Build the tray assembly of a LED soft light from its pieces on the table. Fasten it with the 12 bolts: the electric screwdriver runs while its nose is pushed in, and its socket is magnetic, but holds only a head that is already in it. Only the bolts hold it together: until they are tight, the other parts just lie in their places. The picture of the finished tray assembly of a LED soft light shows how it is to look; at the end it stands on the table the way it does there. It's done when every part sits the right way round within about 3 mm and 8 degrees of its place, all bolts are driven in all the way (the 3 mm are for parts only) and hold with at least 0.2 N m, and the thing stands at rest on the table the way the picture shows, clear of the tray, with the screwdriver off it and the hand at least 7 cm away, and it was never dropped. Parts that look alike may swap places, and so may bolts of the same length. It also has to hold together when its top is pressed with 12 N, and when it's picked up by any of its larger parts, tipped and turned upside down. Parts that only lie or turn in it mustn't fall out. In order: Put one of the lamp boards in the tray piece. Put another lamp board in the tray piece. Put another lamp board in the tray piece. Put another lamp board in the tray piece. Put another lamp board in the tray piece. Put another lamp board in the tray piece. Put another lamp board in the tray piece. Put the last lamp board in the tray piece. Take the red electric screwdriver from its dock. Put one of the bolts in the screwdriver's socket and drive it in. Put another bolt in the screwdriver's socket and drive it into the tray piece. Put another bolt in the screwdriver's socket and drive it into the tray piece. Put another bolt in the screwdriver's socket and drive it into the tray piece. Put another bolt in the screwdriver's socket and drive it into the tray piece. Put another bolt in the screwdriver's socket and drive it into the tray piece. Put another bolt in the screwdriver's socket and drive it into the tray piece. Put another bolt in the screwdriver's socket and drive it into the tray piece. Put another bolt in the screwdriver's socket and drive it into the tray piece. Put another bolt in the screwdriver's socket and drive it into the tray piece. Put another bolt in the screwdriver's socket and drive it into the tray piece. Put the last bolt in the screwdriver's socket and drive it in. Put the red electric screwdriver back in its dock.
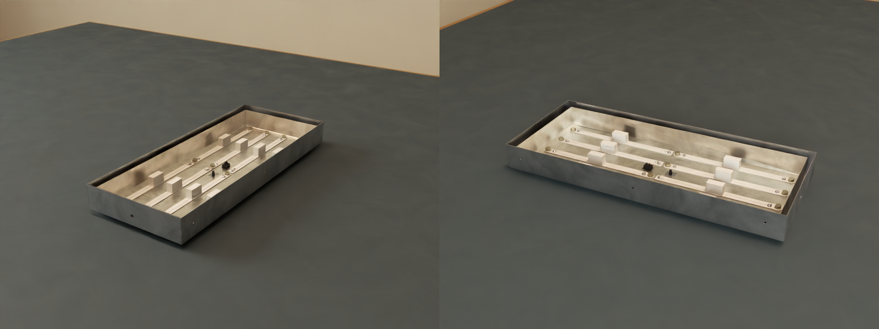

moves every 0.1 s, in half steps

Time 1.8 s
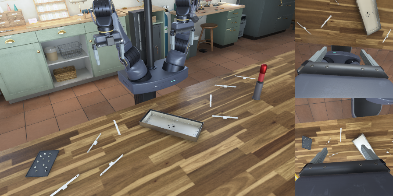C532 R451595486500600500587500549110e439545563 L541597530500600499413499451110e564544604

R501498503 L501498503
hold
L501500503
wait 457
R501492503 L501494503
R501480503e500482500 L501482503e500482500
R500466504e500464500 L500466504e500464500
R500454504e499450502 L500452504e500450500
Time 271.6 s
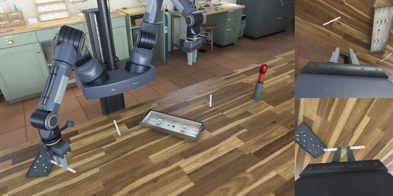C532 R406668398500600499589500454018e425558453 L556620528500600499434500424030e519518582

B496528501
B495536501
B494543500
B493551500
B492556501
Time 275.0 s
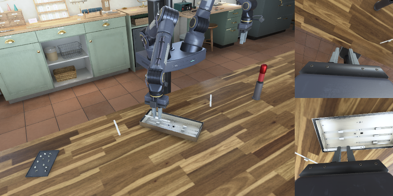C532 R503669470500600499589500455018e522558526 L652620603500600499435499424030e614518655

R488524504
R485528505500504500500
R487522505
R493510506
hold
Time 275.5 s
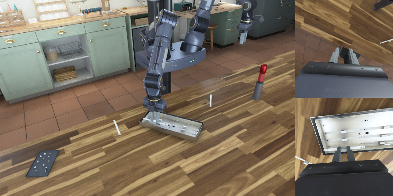C532 R500674471500600500588500453018e520561523 L652620603500600499435499424030e614518655

hold
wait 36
R500502500
R500512496
R501522492
R502530496
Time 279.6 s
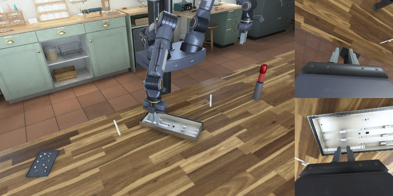C532 R501677470500600500588500453018e520563522 L652620603500600499435499424030e614518655

R499532502
R498524504
R499512502
R500506500
R500504500
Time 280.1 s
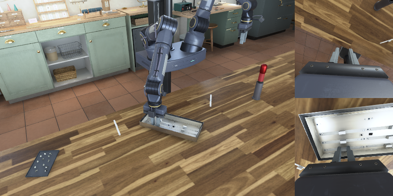C532 R501682470500600499588500453018e520567520 L652620603500600499435499424030e614518655

R499504502
R497504501
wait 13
R497500501
R497498501
R497496501500498500500
hold
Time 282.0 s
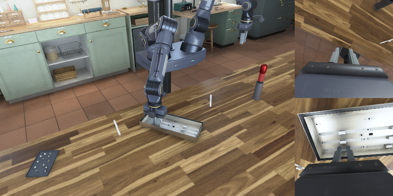C532 R501683470500600500589500454018e520568520 L652620603500600499435499424030e614518655

R499498502
R498502504
R498504504
R498504504
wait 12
R498504504501500498515
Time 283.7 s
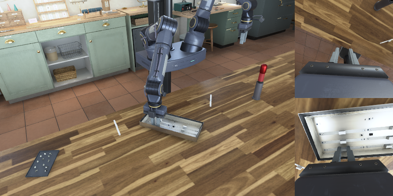C532 R501683470500600499589500454018e520568520 L652620603500600499435499424030e614518655

R498506504501500498513
hold
hold
hold
R499500502
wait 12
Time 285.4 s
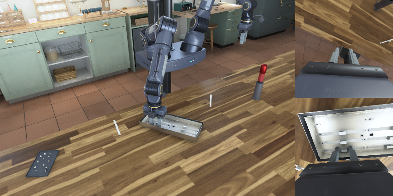C532 R501683470500600500589500454031e519568520 L652620603500600499435499424030e614518655

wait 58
R499494502
R502478501
R498454499500502500500
R482424501500508500500
R461414506500516500500
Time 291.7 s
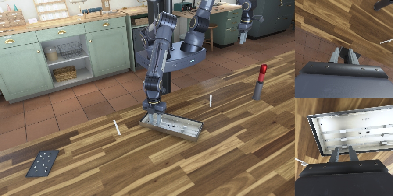C532 R500674470500600500588500452031e519561523 L652620603500600499435499424030e614518655

R430438508500528500500e478466513
R408470508500536500500
R395490514500542500500
R391500518500542500500
R390504520500542500500
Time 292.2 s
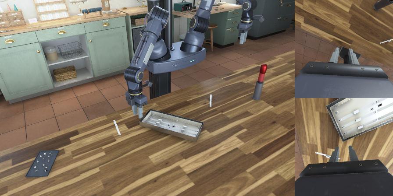C532 R476666473500600500567500426031e508557523 L652620603500600499435499424030e614518655

R394502515500542500500
R397502514499542502500
R409510513499536502500
R429528510500528500500
R458544502500516500500
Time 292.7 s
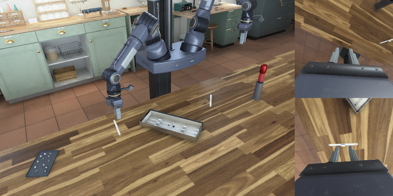C532 R452668476500600500540500408031e495563519 L652620603500600499435499424030e614518655

R480548501500508500500e490544483
R494536500
R499518502
hold
hold
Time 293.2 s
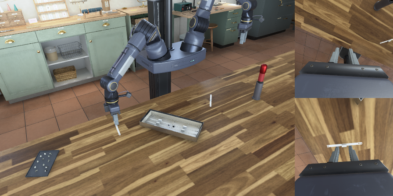C532 R448677476500600500535500406031e493570517 L652620603500600499435499424030e614518655

hold
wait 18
R500506500
R500518500
R500526500
R500526500
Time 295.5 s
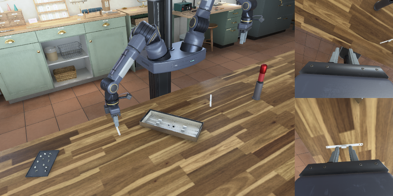C532 R448681475500600500535500406031e492573516 L652620603500600499435499424030e614518655

R499522502
R498518504499500502500
R498512504
R499504502
hold
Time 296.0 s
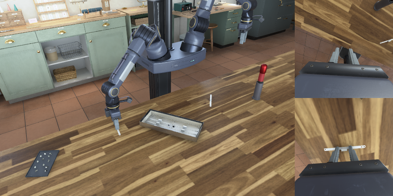C532 R448685476499600500535500406031e492576515 L652620603500600499435499424030e614518655

R499498502500500500496
hold
hold
R502498501500500500496
hold
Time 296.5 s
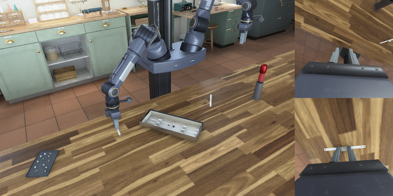C532 R448685476499600500535501406023e492576515 L652620603500600499435499424030e614518655

R499498502498500499496
R499498502
R499498502500500500496
hold
R501498503500498500496
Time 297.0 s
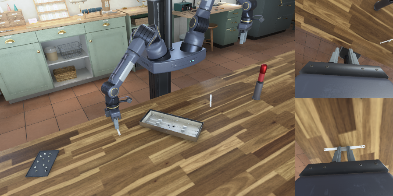C532 R448685476499600500535500406018e492576515 L652620603500600499435499424030e614518655

hold
R499498502500500500500
hold
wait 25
R502488501
R500468500
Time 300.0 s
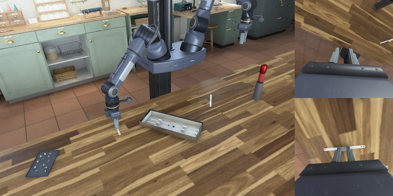C532 R448684476499600500535500406018e492575515 L652620603500600499435499424030e614518655

R503440499500494500500
R506412500500484500500
R520412504500464500500
R537444511500438500500
R547474513500420500500e518460518
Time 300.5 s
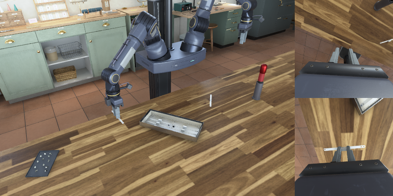C532 R452667476499600499560500420018e495560521 L652620603500600499435499424030e614518655

R549490513502414501500
R549498513500412500500
R550498514500410500500
R550496514500412500500
R551498512500414500500
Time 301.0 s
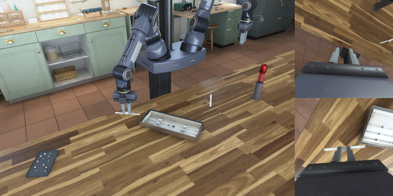C532 R465666479500600499599500488018e496552525 L652620603500600499435499424030e614518655

R551500512501410498500
R549498513500412500500
R547498513500414500500
R550498510500412500500e504488510
R550500510500412500500
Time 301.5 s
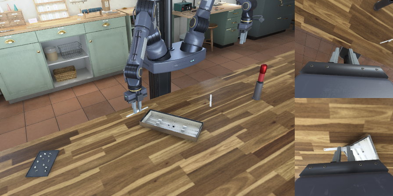C532 R478666481501600500576500565018e496547529 L652620603500600499435499424030e614518655

R550500510500412500500
R552498510500410500500
R550498510500412500500
R549498511501412498500
R549498511501414498500
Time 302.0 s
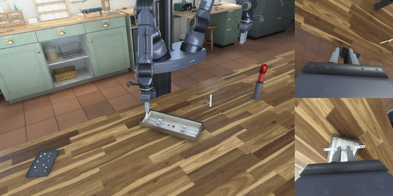C532 R492666483501600501504499600018e495545531 L652620603500600499435499424030e614518655

R549498511500412500500e506496502
R549500513500414500500
R549500513500414500500
R545498512498414499500
R544504509499422497500
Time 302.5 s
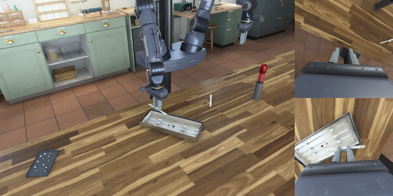C532 R505666486500600501435499576018e495544531 L652620603500600499435499424030e614518655

R532518506501444498500
R518530503500466500500
R507536503500484500500
R501530503
R497514501
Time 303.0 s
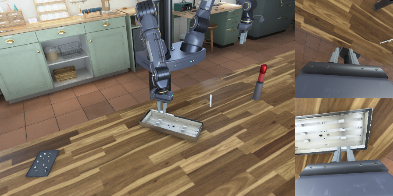C532 R511673487500600502411500546018e495549527 L652620603500600499435499424030e614518655

hold
hold
hold
R501498503500498500500
hold
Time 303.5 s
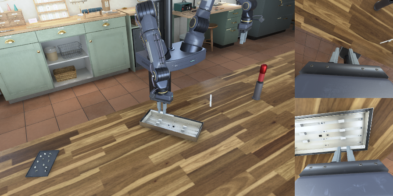C532 R511674487500600502411500546018e495550527 L652620603500600499435499424030e614518655

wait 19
R499500502
R497512501497500501500
R496526500
R497534501
R499534502
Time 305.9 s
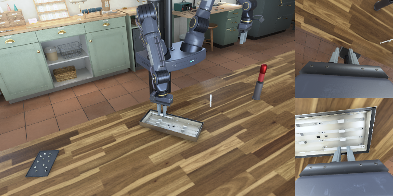C532 R511677487500600501411500546018e496553525 L652620603500600499435499424030e614518655

R500524500
R500514500
R499508502
R498504504
R498502504
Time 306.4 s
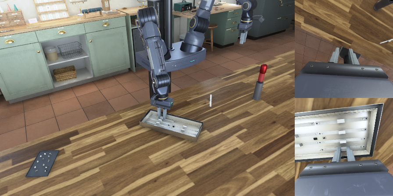C532 R511683487500600501411500546018e497556523 L652620603500600499435499424030e614518655

R498502504
hold
R497500501
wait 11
R497500501500500500515
R497500501500500500513
hold
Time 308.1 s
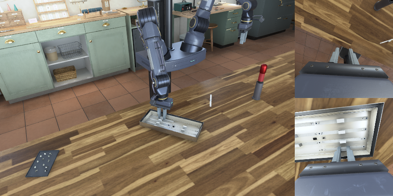C532 R511683487500600501411500546018e497556523 L652620603500600499435499424030e614518655

hold
hold
hold
hold
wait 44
R499496502
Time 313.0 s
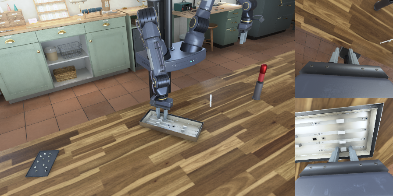C532 R511683487500600501411500546031e497556523 L652620603500600499435499424030e614518655

R501482503
R504460502e508470516
R512434507498506499500
R526416517500514500500
R553434534500528500500
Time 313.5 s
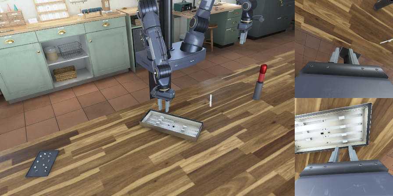C532 R513671488500600500414500550031e498547529 L652620603500600499435499424030e614518655

R583462547500540500500
R598486555500546500500
R600496556502548501500
R593500553502548501500
R595500554500548500500
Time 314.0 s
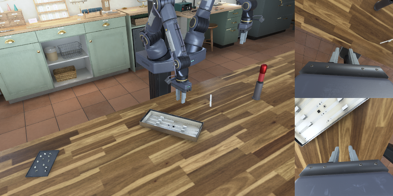C532 R540666503500600500445500583031e517540537 L652620603500600499435499424030e614518655

R594502551500548500500
R594502551500548500500
R594502555500548500500e584504547
R594500560501548498500
R593500557501546498500
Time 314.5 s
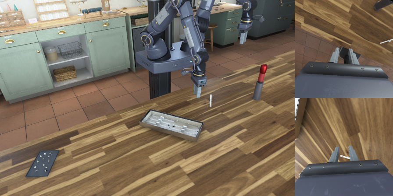C532 R565667518500600500486500599031e539541549 L652620603500600499435499424030e614518655

R596500556500546500500
R595502554500548500500e576518563
R589504547500544500500
R566522533501534498500
R540540523499522497500
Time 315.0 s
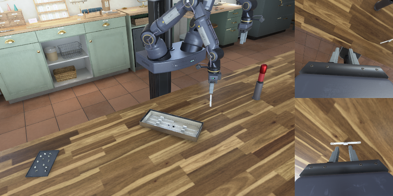C532 R587670530500600500523500597031e557546563 L652620603500600499435499424030e614518655

R517548511499512497500
R503542503
R496524500
hold
hold
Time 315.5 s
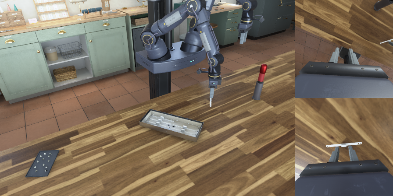C532 R588678531500600500527500596031e561552562 L652620603500600499435499424030e614518655

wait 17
R500500500
R500510500
R497522501
R497526501
R497522501
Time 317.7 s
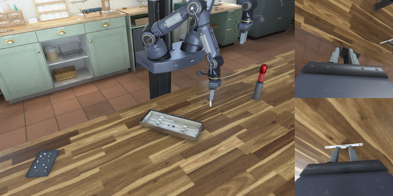C532 R588681531500600500526500596031e563555561 L652620603500600499435499424030e614518655

R497518501500500500500
R498514499
R498508499
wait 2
R497498501500500500496
hold
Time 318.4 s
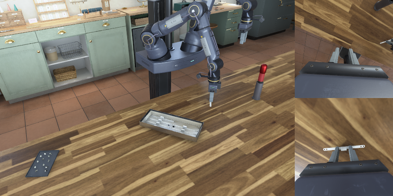C532 R588685531500600500526500596031e564558559 L652620603500600499435499424030e614518655

hold
hold
R498500499500500500496
hold
R497498501500500500496
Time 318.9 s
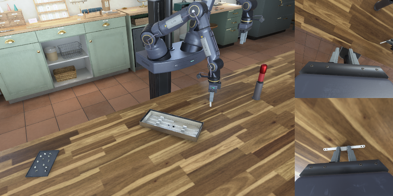C532 R588685530500600500526500596019e564558559 L652620603500600499435499424030e614518655

hold
R497498501500500500496
hold
R498500499501500498496
hold
hold
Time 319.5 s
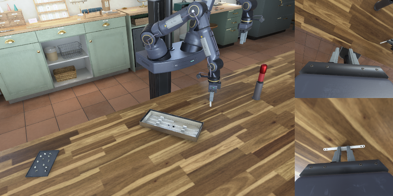C532 R588685530500600500526500596018e564558559 L652620603500600499435499424030e614518655

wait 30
R497496501
R499480502
R497458501
R491428496500506500500
R481410484500516500500e470440527
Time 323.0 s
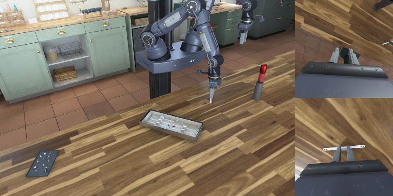C532 R588676530501600500528500596018e560551561 L652620603500600499435499424030e614518655

R461430458500538500500
R443458434500558500500
R432482416500570500500
R429492409500574500500
R429496409500574500500
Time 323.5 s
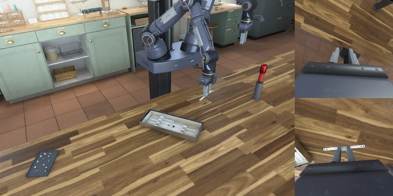C532 R574665513501600500572499569018e553546557 L652620603500600499435499424030e614518655

R429498409500574500500
R430498411500574500500
R431498416498572499500
R430498418497572501500e490534461
R429498415499574502500
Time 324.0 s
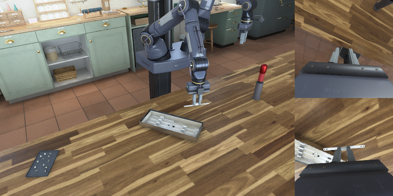C532 R555665489500600499600500506018e549553545 L652620603500600499435499424030e614518655

R437498422500568500500
R439500428498564499500
R455512445498550499500
R469526464498532499500
R482536480498518499500
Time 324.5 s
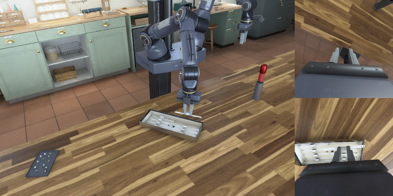C532 R542668472500600499590500457018e545563535 L652620603500600499435499424030e614518655

R493534491
R499520497e507520494
hold
hold
hold
hold
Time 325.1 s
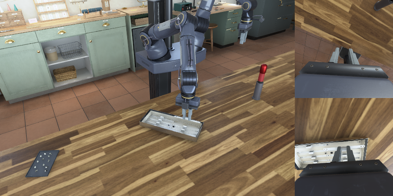C532 R541673471500600499589499454018e545567533 L652620603500600499435499424030e614518655

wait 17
R499502502
R499514502503500499500
R501528503
R498534504
R498532504
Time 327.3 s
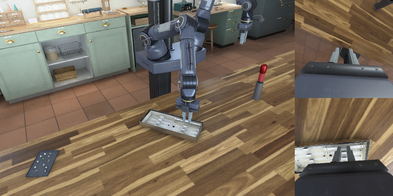C532 R542678471500600500589500454018e545570531 L652620603500600499435499424030e614518655

R497522501
R497514501
R497508501
R499504502
R500502500
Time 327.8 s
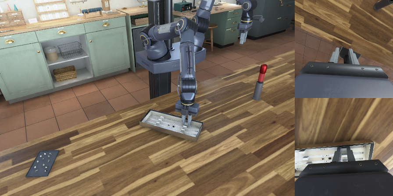C532 R541682471500600500589500454018e545573530 L652620603500600499435499424030e614518655

R499502502
hold
R499500502
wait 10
R499500502500500500514
R499500502500500500513
hold
hold
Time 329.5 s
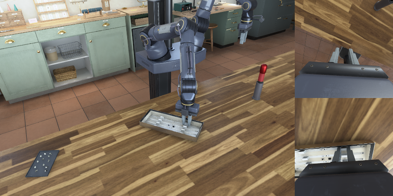C532 R541683471500600500589500454020e545573530 L652620603500600499435499424030e614518655

hold
hold
hold
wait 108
R499492502 L499498497500502500532
R499474502 L501500481500504500500
